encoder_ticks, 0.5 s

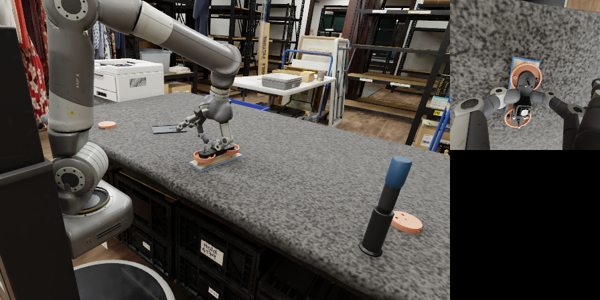R joints 47 -1 20 113 -15 86 -143, 433 -139 74, 1 17 -99, 2 99 17, 16, tips 0 -21 158, 30 124 157, 0 19 160, -30 124 157. Torso joints 445. Base. Camera -236 -680 427, 75 53 -40, 60 -80 7
2583,2039,2279,3331,1874,3023,415,16,0,-21,158,30,124,157,0,19,160,-30,124,157,445,0,0,2048

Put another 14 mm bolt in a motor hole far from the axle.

2581,2046,2279,3345,1882,2998,424,17,0,-21,158,30,125,157,0,19,160,-30,124,157,445,0,0,2048
